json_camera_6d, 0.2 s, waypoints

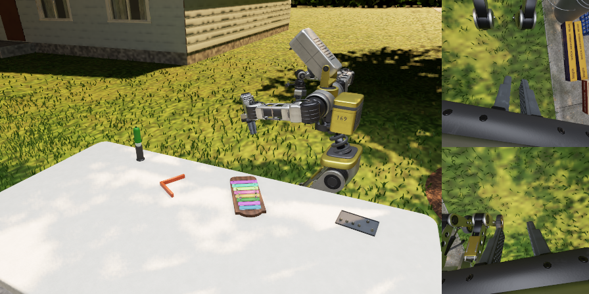R 504 -266 2120, 1 90 43, 36 -41 84, 40. L 196 -91 1953, 22 97 14, -74 26 -62, 16. Base. Camera 835, -2 -90 -43
{"right": {"position": [0.504, -0.266, 2.120], "rotation": [-0.933, -0.148, 0.328, 0.360, -0.408, 0.839], "gripper": 0.040}, "left": {"position": [0.196, -0.091, 1.953], "rotation": [0.632, -0.033, -0.774, -0.743, 0.257, -0.617], "gripper": 0.016}, "base": [0.000, 0.000, 0.000]}

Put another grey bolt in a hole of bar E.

{"right": {"position": [0.487, -0.264, 2.117], "rotation": [-0.945, -0.129, 0.300, 0.326, -0.411, 0.851], "gripper": 0.040}, "left": {"position": [0.187, -0.085, 1.943], "rotation": [0.655, -0.046, -0.754, -0.718, 0.274, -0.640], "gripper": 0.016}, "base": [-0.029, 0.002, -0.053]}
